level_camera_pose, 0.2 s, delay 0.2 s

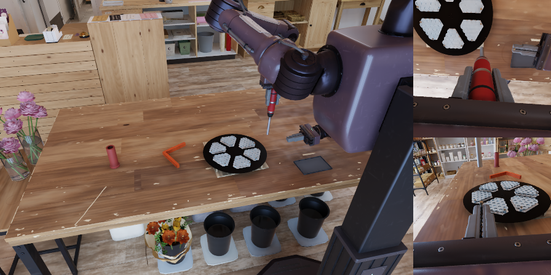R 375 762 1066, -97 13 -19, -19 0 98, 2. L 265 557 1046, -1 100 0, 98 1 20, 29. Base. Camera 1644, -1 58 82, 100 1 0
R594690516403513481481500598002 L566639512499600500598501520029 B500500500

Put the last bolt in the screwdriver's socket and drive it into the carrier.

R594690516403513481481500598000 L577639514499600500598501520000
